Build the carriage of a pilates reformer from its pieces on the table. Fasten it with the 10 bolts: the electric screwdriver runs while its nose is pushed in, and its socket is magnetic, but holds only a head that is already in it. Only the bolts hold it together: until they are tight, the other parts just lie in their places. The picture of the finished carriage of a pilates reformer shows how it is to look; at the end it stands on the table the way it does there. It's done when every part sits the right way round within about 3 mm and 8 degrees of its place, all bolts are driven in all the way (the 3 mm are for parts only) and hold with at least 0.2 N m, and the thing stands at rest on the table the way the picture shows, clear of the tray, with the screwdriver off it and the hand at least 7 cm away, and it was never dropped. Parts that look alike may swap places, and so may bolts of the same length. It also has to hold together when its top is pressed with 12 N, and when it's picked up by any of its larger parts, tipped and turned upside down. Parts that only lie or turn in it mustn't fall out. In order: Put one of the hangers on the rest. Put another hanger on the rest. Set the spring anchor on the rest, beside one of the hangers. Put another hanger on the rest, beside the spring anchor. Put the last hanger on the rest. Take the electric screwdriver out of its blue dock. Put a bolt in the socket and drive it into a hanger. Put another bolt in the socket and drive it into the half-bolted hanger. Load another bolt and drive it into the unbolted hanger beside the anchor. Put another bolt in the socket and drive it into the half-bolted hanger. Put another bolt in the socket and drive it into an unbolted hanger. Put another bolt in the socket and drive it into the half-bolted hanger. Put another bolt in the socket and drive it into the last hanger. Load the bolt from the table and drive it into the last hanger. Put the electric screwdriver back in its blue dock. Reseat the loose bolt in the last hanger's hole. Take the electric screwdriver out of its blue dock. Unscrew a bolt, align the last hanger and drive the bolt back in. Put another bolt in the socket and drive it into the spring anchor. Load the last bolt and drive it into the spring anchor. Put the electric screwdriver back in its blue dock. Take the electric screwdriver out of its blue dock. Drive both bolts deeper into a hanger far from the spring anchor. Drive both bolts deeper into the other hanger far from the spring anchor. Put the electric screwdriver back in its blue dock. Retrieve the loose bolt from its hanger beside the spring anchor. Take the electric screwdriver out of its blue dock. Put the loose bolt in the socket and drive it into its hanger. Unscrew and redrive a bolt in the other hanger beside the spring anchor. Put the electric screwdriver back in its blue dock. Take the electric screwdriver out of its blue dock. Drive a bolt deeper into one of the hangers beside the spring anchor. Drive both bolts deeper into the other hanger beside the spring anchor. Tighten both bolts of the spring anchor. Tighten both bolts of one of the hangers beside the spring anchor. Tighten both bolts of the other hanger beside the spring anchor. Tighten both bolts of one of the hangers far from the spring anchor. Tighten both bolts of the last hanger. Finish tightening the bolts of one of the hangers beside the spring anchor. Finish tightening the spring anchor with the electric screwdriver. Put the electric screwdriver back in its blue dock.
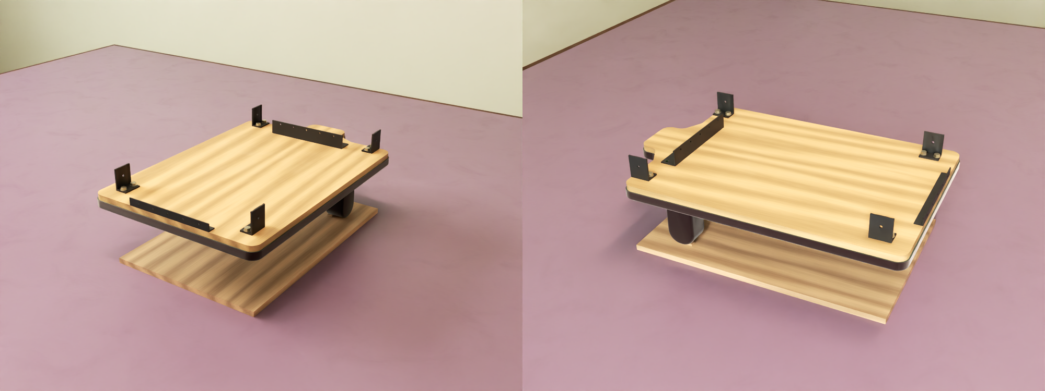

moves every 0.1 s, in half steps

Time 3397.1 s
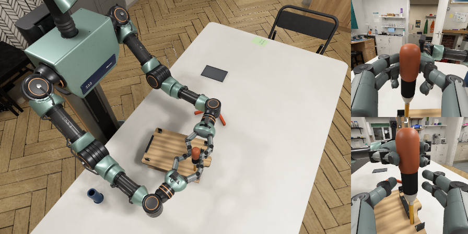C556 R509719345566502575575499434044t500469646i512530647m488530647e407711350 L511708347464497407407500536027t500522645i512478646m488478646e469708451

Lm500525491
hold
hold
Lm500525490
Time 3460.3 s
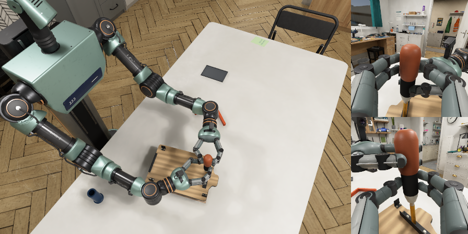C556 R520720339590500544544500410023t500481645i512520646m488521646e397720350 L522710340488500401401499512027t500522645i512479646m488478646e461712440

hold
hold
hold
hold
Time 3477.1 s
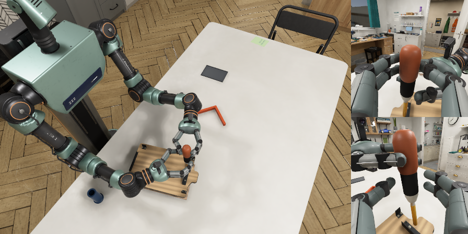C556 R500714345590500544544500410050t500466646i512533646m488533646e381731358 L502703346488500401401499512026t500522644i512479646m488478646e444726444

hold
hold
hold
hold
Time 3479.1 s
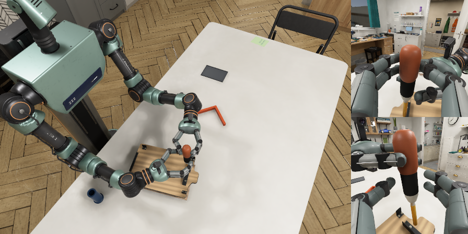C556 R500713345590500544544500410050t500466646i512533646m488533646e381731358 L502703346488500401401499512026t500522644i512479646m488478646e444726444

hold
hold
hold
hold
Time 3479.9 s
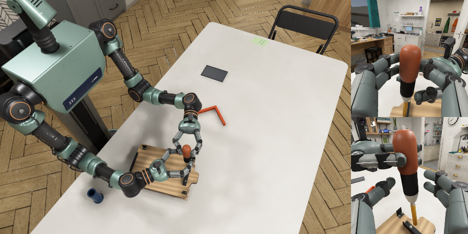C556 R500713345590500544544500410050t500466646i512533646m488533646e381731358 L502703346488500401401499512026t500522644i512479646m488478646e444726444

hold
hold
hold
hold
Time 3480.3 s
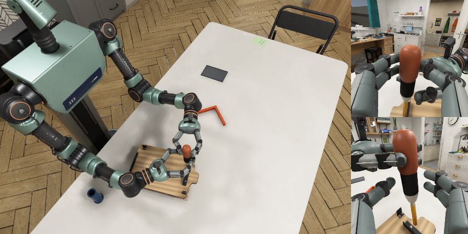C556 R500713345590500544544500410050t500466646i512533646m488533646e381731358 L502703346488500401401499512026t500522644i512479646m488478646e444726444

hold
hold
hold
hold
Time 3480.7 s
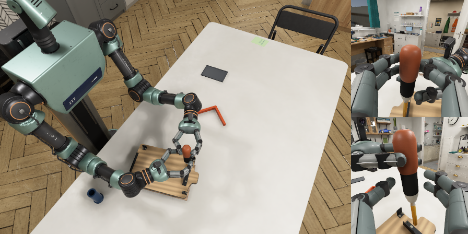C556 R500713345590500544544500410050t500466646i512533646m488533646e381731358 L502703346488500401401499512026t500522644i512479646m488478646e444726444

hold
hold
hold
hold
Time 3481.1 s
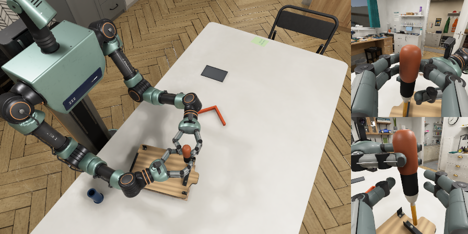C556 R500713345590500544544500410050t500466646i512533646m488533646e381731358 L502703346488500401401499512026t500522644i512479646m488478646e444726444

hold
hold
hold
hold
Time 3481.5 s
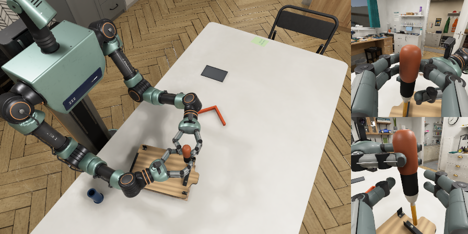C556 R500713345590500544544500410050t500466646i512533646m488533646e381731358 L502703346488500401401499512026t500522644i512479646m488478646e444726444

hold
hold
hold
hold
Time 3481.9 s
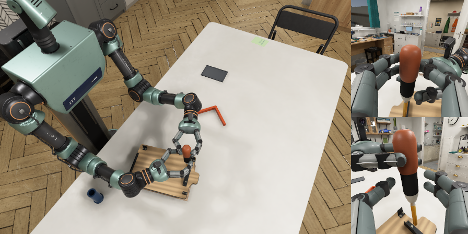C556 R500713345590500544544500410050t500466646i512533646m488533646e381731358 L502703346488500401401499512026t500522644i512479646m488478646e444726444

hold
hold
hold
hold
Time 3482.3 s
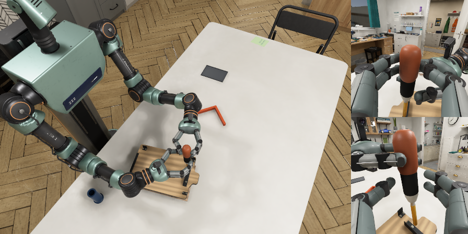C556 R500713345590500544544500410050t500466646i512533646m488533646e381731358 L502703346488500401401499512026t500522644i512479646m488478646e444726444

hold
hold
hold
hold
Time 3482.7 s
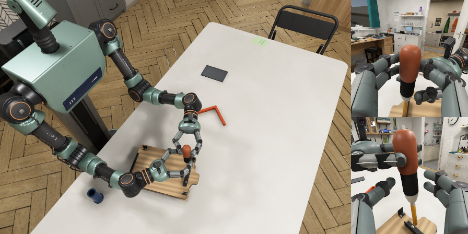C556 R500713345590500544544500410050t500466646i512533646m488533646e381731358 L502703346488500401401499512026t500522644i512479646m488478646e444726444

hold
hold
hold
hold
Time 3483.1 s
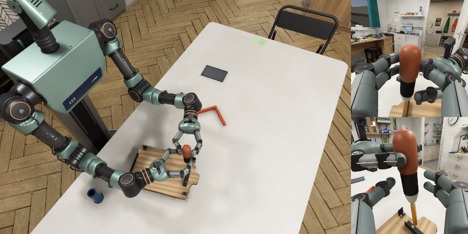C556 R500713345590500544544500410050t500466646i512533646m488533646e381731358 L502703346488500401401499512026t500522644i512479646m488478646e444726444

R497496500t500497500i500503500m500503500 L497496500
R497494492 L497494492500502500500
R494492482499502498500t500497500i500503500 L496490481
R491492462497504500500 L496488461501504502500
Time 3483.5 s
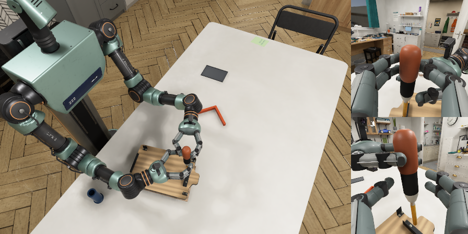C556 R500713342590499544544499410055t500463646i512535646m488535646e380731356 L502702344487500401401499513026t500522644i512479646m488478646e444725443

R488492444497504500500 L493490440504504502500
R486494423497506500500 L489490421504506502500
R487498418498506501500 L485496416504506502500
R488502430498506501500 L484500427504506502500
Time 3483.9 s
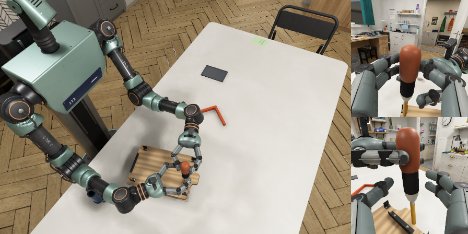C556 R498712327591501541541498409056t500463646i512536646m488536646e378729345 L500701328483502402402497517026t500522644i512479646m488478646e447717432

R490506450500506500500 L486506448504504502500
R493508473 L491506472
R494504489 L497504490500502500500
hold
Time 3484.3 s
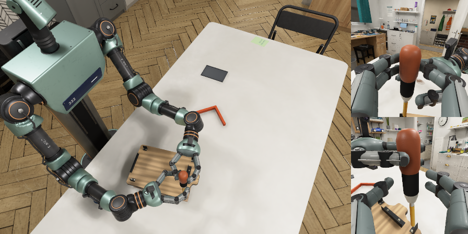C556 R496714321592500539539498408056t500463646i512536646m488536646e376728340 L498703321480503402402496519026t500522644i512479646m488478646e448713428

L500496503
R500498503
L497496502
hold
